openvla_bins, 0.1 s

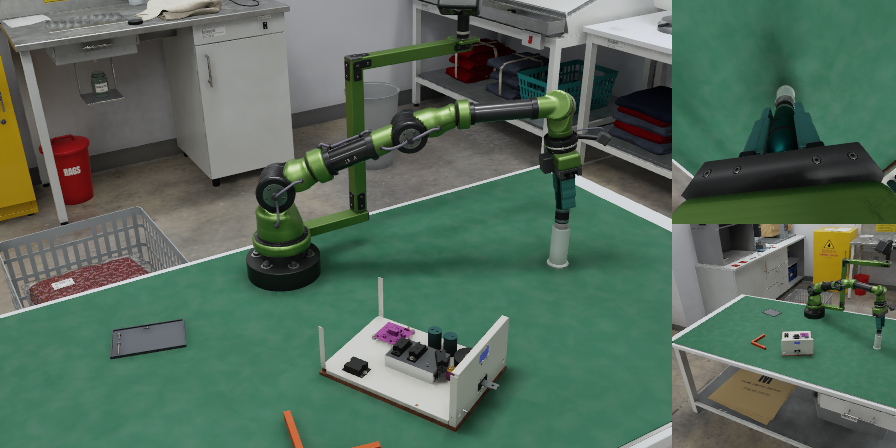R 503 -55 1675, 20 86 46, 10 45 -89, 30. Camera 905, -4 -89 -46

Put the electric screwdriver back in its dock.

128 128 128 128 128 128 141
